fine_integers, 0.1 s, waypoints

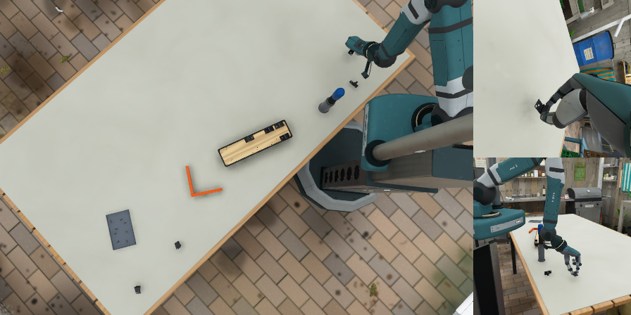R 432 187 48, 33 -23 -92, 56 83 0, 7, tips 16 29 124, 17 57 126, 6 45 63. Base. Camera -240 625 1386, 11 1 -99, 10 -99 1
43167,18653,4844,8051,26191,-1701,697,1553,2874,12414,1666,5666,12553,645,4476,6267,0,0,0

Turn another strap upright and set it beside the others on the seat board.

44239,15793,4824,8086,26178,-1615,0,1712,3876,12110,1800,4666,12214,641,4420,6336,3,0,-1112
